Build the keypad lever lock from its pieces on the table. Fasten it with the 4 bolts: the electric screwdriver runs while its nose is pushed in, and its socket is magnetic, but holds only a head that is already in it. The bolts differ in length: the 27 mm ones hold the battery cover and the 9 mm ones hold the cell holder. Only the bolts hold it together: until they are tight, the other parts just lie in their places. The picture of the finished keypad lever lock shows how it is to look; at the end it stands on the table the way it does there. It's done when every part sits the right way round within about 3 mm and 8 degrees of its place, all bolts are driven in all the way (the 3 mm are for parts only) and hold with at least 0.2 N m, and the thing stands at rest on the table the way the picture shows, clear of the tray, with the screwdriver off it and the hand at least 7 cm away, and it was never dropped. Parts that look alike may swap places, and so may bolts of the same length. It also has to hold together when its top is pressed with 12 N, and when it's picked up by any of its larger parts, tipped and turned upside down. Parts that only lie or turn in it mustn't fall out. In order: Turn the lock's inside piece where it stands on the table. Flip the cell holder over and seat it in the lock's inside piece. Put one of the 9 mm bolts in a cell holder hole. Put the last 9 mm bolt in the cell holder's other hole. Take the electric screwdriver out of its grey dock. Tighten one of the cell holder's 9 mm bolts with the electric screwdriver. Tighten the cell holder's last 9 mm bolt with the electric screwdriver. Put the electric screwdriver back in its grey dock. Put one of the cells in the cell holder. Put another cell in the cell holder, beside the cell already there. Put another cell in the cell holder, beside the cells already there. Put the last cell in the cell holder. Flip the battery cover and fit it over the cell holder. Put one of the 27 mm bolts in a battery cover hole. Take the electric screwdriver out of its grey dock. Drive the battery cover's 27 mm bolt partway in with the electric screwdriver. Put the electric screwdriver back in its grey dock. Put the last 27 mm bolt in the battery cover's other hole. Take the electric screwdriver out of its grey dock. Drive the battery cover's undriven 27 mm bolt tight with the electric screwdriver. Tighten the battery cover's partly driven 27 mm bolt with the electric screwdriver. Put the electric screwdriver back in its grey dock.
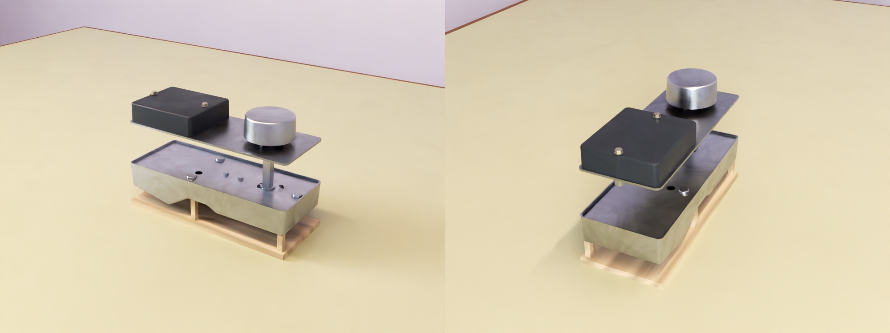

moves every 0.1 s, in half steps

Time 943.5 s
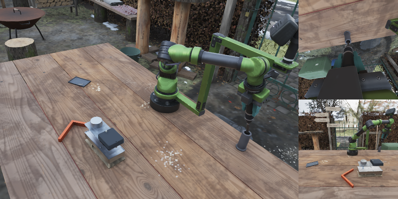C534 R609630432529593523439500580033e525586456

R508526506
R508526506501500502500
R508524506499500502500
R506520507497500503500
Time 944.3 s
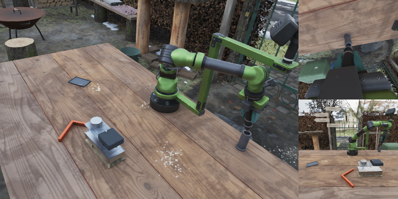C534 R612640434525595520439499580033e527588455

R510512508494500508500
R510512508494500508500
R508514506494500508500
R510512506492500508500
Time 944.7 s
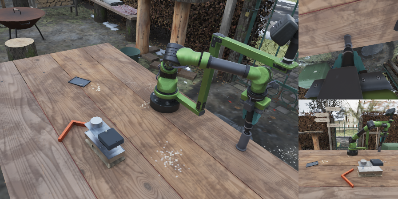C534 R614644436519597515439499580033e531587455

R510512508492500508500
R510512508492500510500e521498501
R511508509492500510500
R511506511492500510500
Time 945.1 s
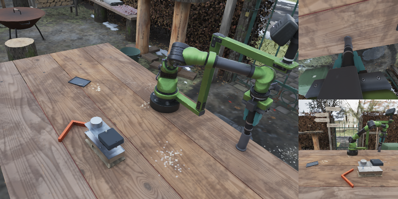C534 R617647438512599509440500580033e536586456

R511504509492500510500
R513502509492500510500e527500501
R510504508492500510500
R510506506492500508500e522504498
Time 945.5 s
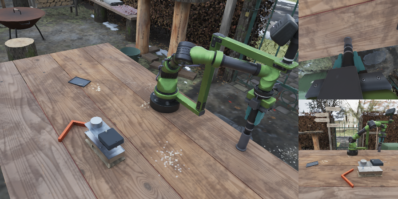C534 R619648440503600503439499580033e542585457

R505502503493500506500
R502500501
hold
hold
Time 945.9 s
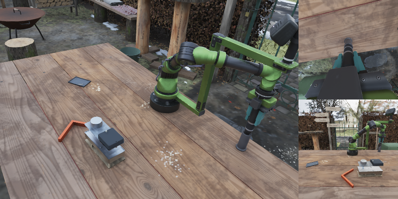C534 R620649440501600501439500580033e544585457

hold
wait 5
R500502500
R500504500
R500504500
